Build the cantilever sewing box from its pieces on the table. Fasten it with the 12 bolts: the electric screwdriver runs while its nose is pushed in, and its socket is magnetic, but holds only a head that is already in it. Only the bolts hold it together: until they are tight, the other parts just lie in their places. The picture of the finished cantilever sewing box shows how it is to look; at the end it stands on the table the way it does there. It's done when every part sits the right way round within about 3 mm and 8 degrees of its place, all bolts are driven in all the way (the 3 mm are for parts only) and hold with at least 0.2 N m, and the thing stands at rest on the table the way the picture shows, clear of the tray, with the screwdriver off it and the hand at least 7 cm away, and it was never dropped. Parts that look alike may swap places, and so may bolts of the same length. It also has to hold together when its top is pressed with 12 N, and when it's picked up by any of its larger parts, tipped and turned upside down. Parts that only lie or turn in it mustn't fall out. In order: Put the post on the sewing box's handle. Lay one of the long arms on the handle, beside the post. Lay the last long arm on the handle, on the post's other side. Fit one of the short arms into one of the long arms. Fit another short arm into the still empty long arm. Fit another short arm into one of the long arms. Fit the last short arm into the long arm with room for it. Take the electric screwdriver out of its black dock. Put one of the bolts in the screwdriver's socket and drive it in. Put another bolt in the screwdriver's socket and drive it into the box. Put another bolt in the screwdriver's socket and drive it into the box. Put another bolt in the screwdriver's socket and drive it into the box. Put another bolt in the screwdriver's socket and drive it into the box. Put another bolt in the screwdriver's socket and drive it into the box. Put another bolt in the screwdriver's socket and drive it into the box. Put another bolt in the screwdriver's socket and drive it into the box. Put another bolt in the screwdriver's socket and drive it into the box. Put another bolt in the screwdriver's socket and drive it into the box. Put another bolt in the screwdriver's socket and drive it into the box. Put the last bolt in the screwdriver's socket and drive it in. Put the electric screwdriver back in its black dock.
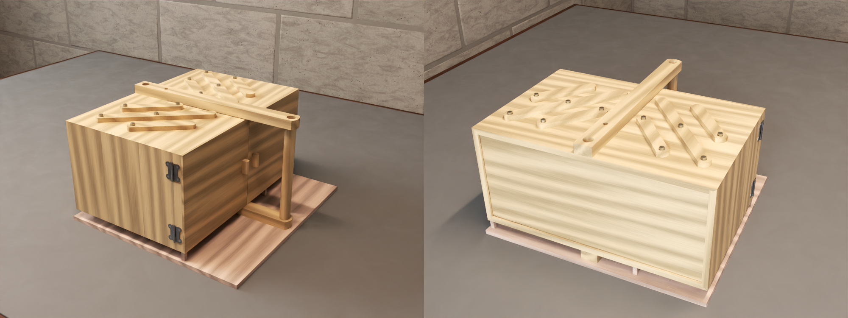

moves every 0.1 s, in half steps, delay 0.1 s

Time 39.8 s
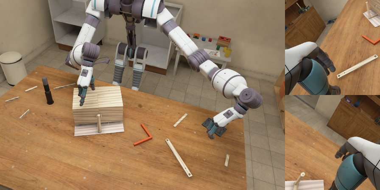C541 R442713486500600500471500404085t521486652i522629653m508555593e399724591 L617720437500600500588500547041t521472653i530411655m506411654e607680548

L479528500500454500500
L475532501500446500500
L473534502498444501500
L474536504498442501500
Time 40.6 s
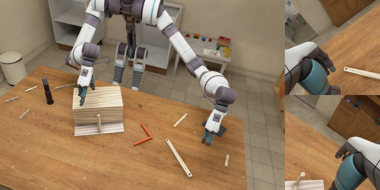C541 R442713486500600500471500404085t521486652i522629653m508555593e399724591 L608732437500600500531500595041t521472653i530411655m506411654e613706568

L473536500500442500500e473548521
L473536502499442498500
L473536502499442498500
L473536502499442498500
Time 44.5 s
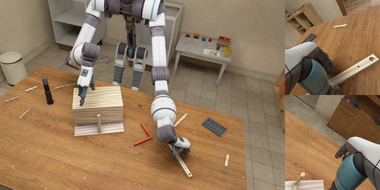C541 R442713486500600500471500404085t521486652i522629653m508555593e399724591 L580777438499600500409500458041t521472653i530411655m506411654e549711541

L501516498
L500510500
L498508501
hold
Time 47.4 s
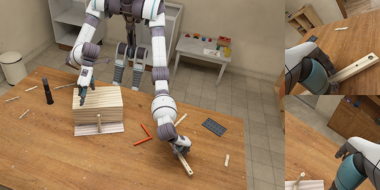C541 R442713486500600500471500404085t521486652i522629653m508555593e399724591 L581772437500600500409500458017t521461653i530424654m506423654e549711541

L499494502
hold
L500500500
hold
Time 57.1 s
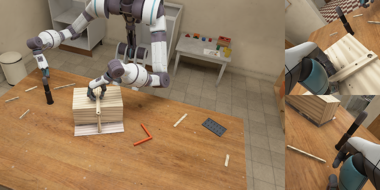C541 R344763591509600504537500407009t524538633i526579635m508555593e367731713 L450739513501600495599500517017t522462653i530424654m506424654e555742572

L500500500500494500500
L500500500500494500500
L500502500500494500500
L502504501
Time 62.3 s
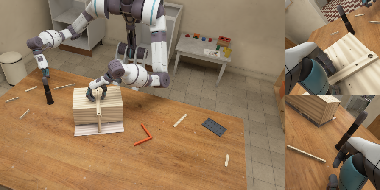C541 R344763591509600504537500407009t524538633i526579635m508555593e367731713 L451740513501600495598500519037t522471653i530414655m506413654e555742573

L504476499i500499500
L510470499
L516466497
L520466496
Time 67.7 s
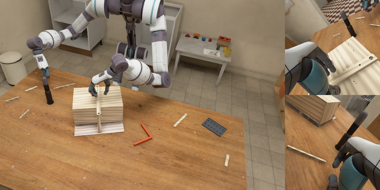C541 R344763591509600504537500407009t524538633i526579635m508555593e367731713 L456729512501600495598500519039t522472653i530412655m506414654e556739568

Lt500535498i493467497m502524449
Lt501524497i495479496m501509463
Lt500513497m501502483
Lm500501492
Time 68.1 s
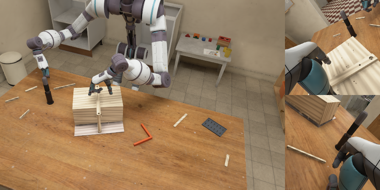C541 R344763591509600504537500407009t524538633i526579635m508555593e367731713 L456729512501600495598500519079t521509653i522373654m508445602e556739568

Li500498499m500501494
hold
hold
hold
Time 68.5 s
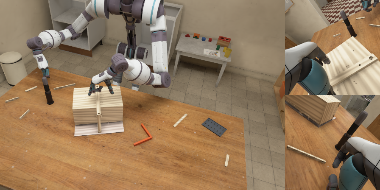C541 R344763591509600504537500407009t524538633i526579635m508555593e367731713 L456729512501600495598500519083t521514652i522375654m508446593e556739568

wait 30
R508504500500498500500t500497500i499503500
R523510499499496502500t500493501i499506500
R545520497497496503500t500490501i499509500
R565532495497494505500t501490501i499510500 L500500500
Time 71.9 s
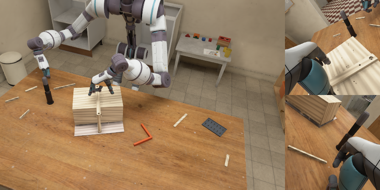C541 R346764591508600504539500408013t524535634i526581635m508555593e368731713 L456729512501600495598500519083t521514652i522376654m508446593e556739568

R579538491498492507500
R585540491496490507500t500497499e541524510
R583540489495492506500
R575540492495492506500t500499499
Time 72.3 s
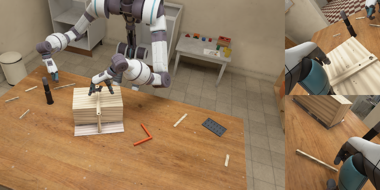C541 R361771589503600502543501410027t524525634i525591635m508555593e375735716 L456729512501600495598500519083t521514652i522376654m508446593e556739568

R554538492
R530536495499496502500
R510534499
R501532502e518508503
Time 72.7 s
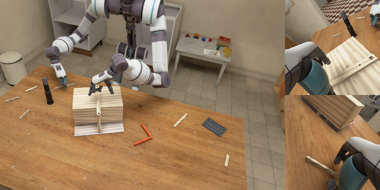C541 R372779587500600501547500412028t524525633i525591635m508555593e381739717 L456729512501600495598500519083t521514652i522376654m508446593e556739568

R497526505
R497516509
R495508512
R495502510
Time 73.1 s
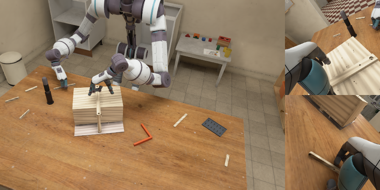C541 R372785588500600500547500412028t524525633i525591635m508555593e383740717 L456729512501600495598500519083t521514652i522376654m508446593e556739568

R494498508
R495498510
R495498510
R496498507
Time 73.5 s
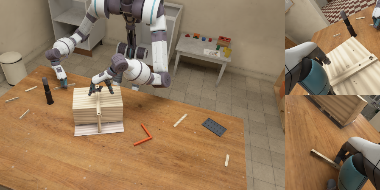C541 R371785590500600500547500412028t524525633i525591635m508555593e383739719 L456729512501600495598500519083t521514652i522376654m508446593e556739568

R497498505
R499494502
R496488501
R494480500
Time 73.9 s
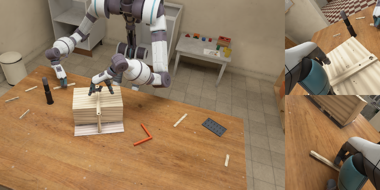C541 R370784591500600500547500412028t524525633i525592635m508555593e383738720 L456729512501600495598500519083t521514652i522376654m508446593e556739568

R480474496499502498500t500504500i500497500
R464468492501506496500t500507500i501494500
R444464488502508493500t500510500i501491500
R431462486504508493500t500510500i501490500e461490468
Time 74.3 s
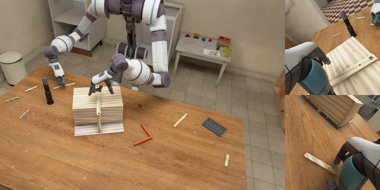C541 R366779591501600500546500411024t524528633i525589635m508555593e380737719 L456729512501600495598500519083t521514652i522376654m508446593e556739568

R424460486504510493500t500500499i500497499m500500499
R427462487504510493500t500505498i501494497m500500496
R440466489505508494500t501510495i502489494
R458474494t501513495i502487495m500500496
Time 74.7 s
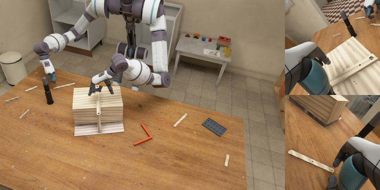C541 R352771588507600503540500408013t524534633i526581634m508555591e372734713 L456729512501600495598500519083t521514652i522376654m508446593e556739568

R478486496501502498500t501511496i502489497m500500496
R491494499t501506499i501495500m500500496
R498498501500502500500t499491505i498510506m500500503
Rm500500503
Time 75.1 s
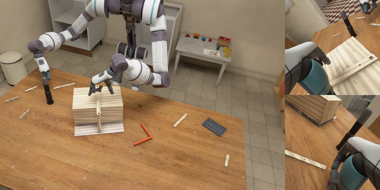C541 R346767587509599504538500407000t526548628i529567630m509555586e368732711 L456729512501600495598500519083t521514652i522376654m508446593e556739568

R500500500m500500507
hold
hold
hold
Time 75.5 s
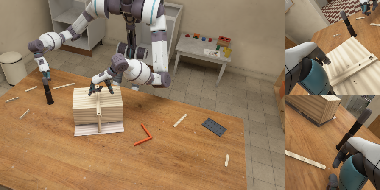C541 R346767587509600504537500407008t524538633i526578635m509554592e368732711 L456729512501600495598500519083t521514652i522376654m508446593e556739568

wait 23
R506504500
R515508500
R527516500498500501500
R540522500498500499500
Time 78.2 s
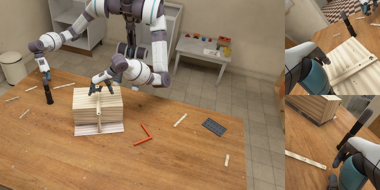C541 R348768587509600504537500407009t524538633i526579635m509555593e368733711 L456729512501600495598500519083t521514652i522376654m508446593e556739568

R555528502498498499500e540524513
R563532502496498499500
R567536500496500499500
R565534501495500497500
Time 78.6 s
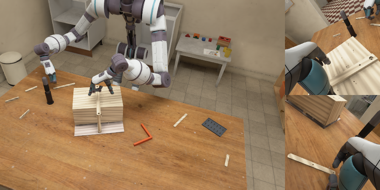C541 R358773587509600502538498408009t524538633i526579635m509555593e376737714 L456729512501600495598500519083t521514652i522376654m508446593e556739568

R557534501
R542532500498500499500
R527528500498500499500
R517524501
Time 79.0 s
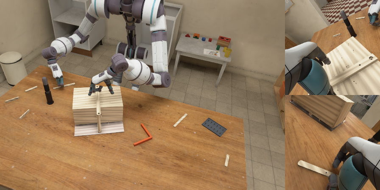C541 R369780587510599500538496408009t524538633i526579635m509555593e383740716 L456728512501600495598500519083t521514652i522376654m508446593e556739568

R506518500
R502516499
R499512498
R498508501
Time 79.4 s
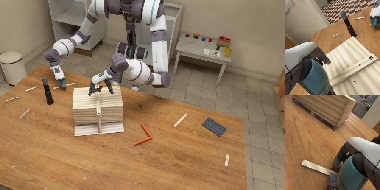C541 R372784587511599499538495408009t524538633i526579635m509555593e386741717 L456729512501600495598500519083t521514652i522376654m508446593e556739568

hold
hold
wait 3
Rt500504500i500497500
Rt500507500i501495500
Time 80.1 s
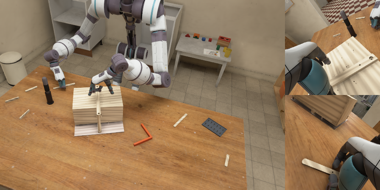C541 R371785587511599499538495408008t524538633i526579635m509555593e386741717 L456729512501600495598500519083t521514652i522376654m508446593e556739568

R500498500t500506500
R501494502i501495500
R501490502t500497500i500499500
R502484499t500500499i500497498m500500499
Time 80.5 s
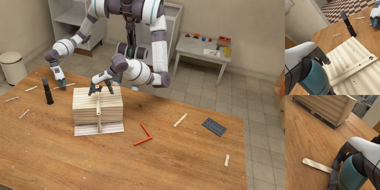C541 R372785588511599499538495408001t524543633i527574636m509555593e386741717 L456729512501600495598500519083t521514652i522376654m508446593e556739568

R502476499t500503498i500495497m500499496e498500499
R500464500t500505498
R500462500i501496499m500500496
R499514498t500504499i500497499m500500496
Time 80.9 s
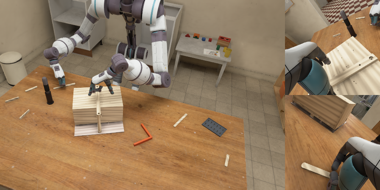C541 R372779588511599498538494408000t524546631i528569633m509554589e385741717 L456729512501600495598500519083t521514652i522376654m508446593e556739568

Rt501504499i501497499m500500496
Rt501504499m500500496
Ri500498500m500500496
R501500502t500503500m500500496
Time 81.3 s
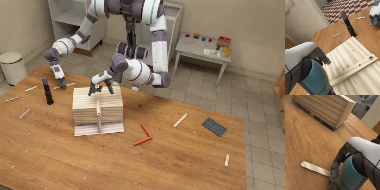C541 R372782587511599499538494408000t525549631i528566633m509554584e385741717 L456728512501600495598500519083t521514652i522376654m508446593e556739568

Rt499496503i498505503m500500508
R500498500t499492502i498509502
R500494500t500489503i499512502
R494486500t500492500i499508500
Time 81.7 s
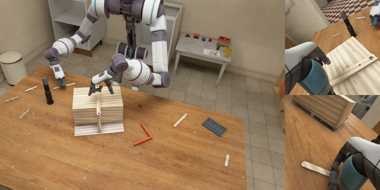C541 R372782587511599499538495408000t524544633i527573635m509554590e385741717 L456729512501600495598500519083t521514652i522376654m508446593e556739568

R486480502t500495500m500500502
R472472504
R461468508502500501500
R447464510e465482494
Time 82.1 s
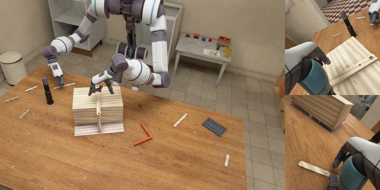C541 R368777588511599499538495408008t524538633i526579635m509554593e382739718 L456729512501600495598500519083t521514652i522376654m508446593e556739568

R435462512504500501500
R430464511504500501500
R428462510
R436468511502500501500e465476490
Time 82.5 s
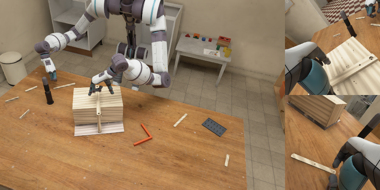C541 R355769590510600501538497408008t524537633i526579635m509554593e374735717 L456728512501600495598500519083t521514652i522376654m508446593e555739568

R447472510503498503500
R462478505
R476486503502500501500
R488494502
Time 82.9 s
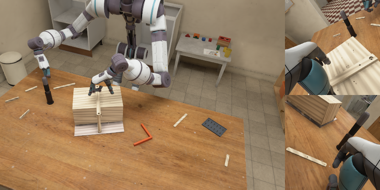C541 R345764592509600502539499408008t524537633i526579635m509554593e368730715 L456729512501600495598500519083t521514652i522376654m508446593e556739568

hold
R500500500
hold
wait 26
R504502499
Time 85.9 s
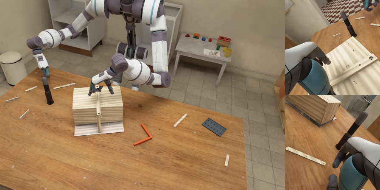C541 R344763592508600503539500408008t524537633i526579635m509554593e367730715 L456729512501600495598500519083t521514652i522376654m508446593e556739568

R512508498
R524514497
R538522495498500499500
R551530490
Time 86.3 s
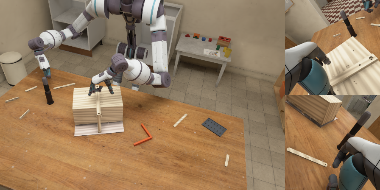C541 R347765592508600503539499408008t524537633i526579635m509554593e368730715 L456729512501600495598500519083t521514652i522376654m508446593e556739568

R563538487498500499500e540530502
R569540485496500499500
R572542488495500497500
R567538492
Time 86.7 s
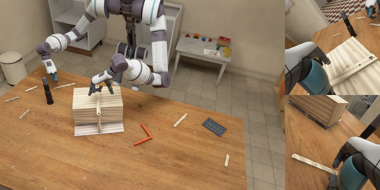C541 R360773589509600501538497408008t524537633i526579635m509554593e376736716 L456729512501600495598500519083t521514652i522376654m508446593e556739568

R556536493498502499500
R542534495498502499500
R526530496498500499500
R516524497
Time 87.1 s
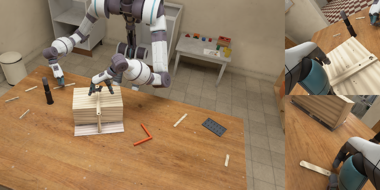C541 R371781588510599499538495408008t524537633i526579635m509554593e383740718 L456729512501600495598500519083t521514652i522376654m508446593e556739568

R506518498e514508498
R500514500
R500510500
R500508500
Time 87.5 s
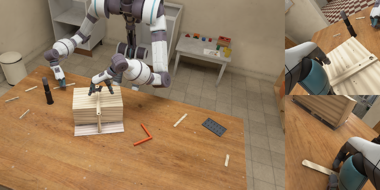C541 R372784587511599499538495408008t524537633i526579635m509554593e386741717 L456729512501600495598500519083t521514652i522376654m508446593e556739568

hold
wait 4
R500502500
R500504500
R500504500
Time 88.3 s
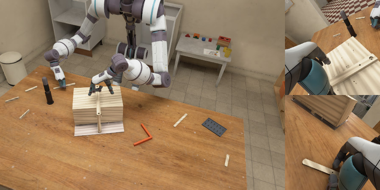C541 R372785587511599499538495408008t524537633i526579635m509554593e386741717 L456729512501600495598500519083t521514652i522376654m508446593e556739568

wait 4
Rt500503500i500498500
Rt500506500i500495500
hold
Ri500495500
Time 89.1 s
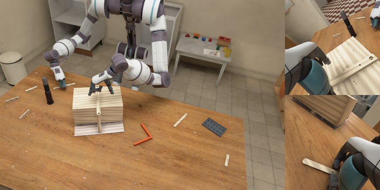C541 R372785587511599499538495408005t524540633i526577635m509554593e386741717 L456729512501600495598500519083t521514652i522376654m508446593e556739568

Rt500502500i500497500
Rt500499499i500499499
Rt501501498i501497498m500500497
Rm500500496
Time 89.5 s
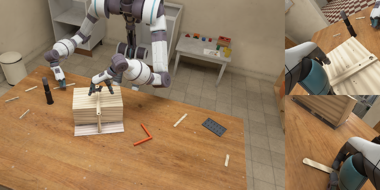C541 R372785587511599499538495408001t524542633i527574635m509554593e386741717 L456729512501600495598500519083t521514652i522376654m508446593e556739568

Rt501503499i501496499
Rm500500496
Rt500504499m500500496
R500498500t500505499i500495498m500500496
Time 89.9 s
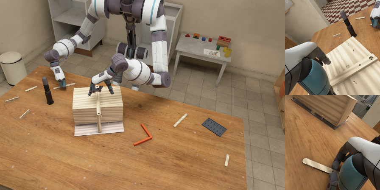C541 R372785587511599499538495408001t524542633i527573635m509554588e386741717 L456729512501600495598500519083t521514652i522376654m508446593e556739568

R500494500m500500496
R500486500t501506498i501494497m500500496
R500476500t501507497i501493497
R500466500m500501497
